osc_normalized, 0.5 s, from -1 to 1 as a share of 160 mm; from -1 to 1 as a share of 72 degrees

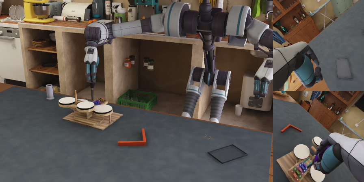R 653 -456 977, 6 1 -100, 94 34 6, 25, tips 22 36 153, 33 80 155, 10 83 154. L 690 400 1036, 0 0 -100, -99 17 0, 0, tips 24 -44 134, 27 -72 135, 9 -54 93. Base. Camera 2017 472 1547, -84 -41 -37, -44 90 0

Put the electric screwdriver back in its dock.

[-0.004, -0.002, 0.034, 0.000, 0.000, 0.000, 0.84, 0.000, 0.000, 0.000, 0.004, 0.006, 0.001, 0.000, 0.000, 0.000, 0.000, 0.000, 0.000, 0.000, 0.000, 0.000, 1.00, 0.000, 0.000, 0.000, 0.000, 0.000, 0.000, 0.000, 0.000, 0.000, 0.000, 0.000, 0.000]
